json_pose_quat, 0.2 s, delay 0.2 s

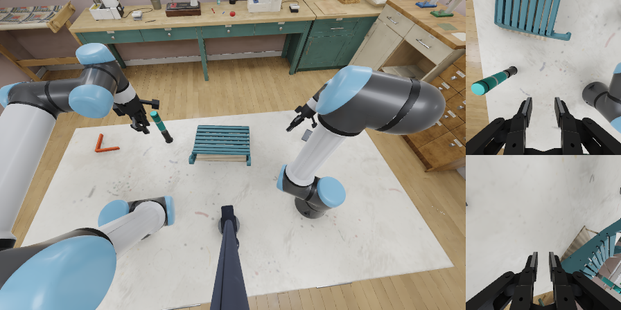R 474 -411 104, -18 55 -81, -50 66 56, 18. L 379 301 330, 0 0 -100, -100 -10 0, 36. Camera -94 -7 847, 49 -6 -87, -11 -99 0
{"right": {"position": [0.474, -0.411, 0.104], "rotation": [0.007, 0.278, -0.910, -0.307], "gripper": 0.018}, "left": {"position": [0.379, 0.301, 0.330], "rotation": [0.000, 0.740, -0.673, -0.001], "gripper": 0.036}}

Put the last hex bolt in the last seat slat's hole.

{"right": {"position": [0.474, -0.509, 0.089], "rotation": [0.030, -0.012, -0.992, -0.124], "gripper": 0.020}, "left": {"position": [0.379, 0.300, 0.330]}}
